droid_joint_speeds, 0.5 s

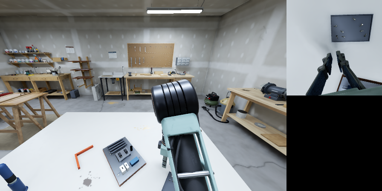R joints -24 29 -29 122 25 34 88, 433 -7 71, 0 0 -100, -93 36 0, 17. Torso joints 306. Base. Camera 13 135 721, 93 0 -37, 0 -100 0

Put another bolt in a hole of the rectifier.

[0.18, 0.09, 0.07, 0.03, 0.13, -0.10, -0.13, 0.88, 0.000, 0.000, 0.000, 0.000]
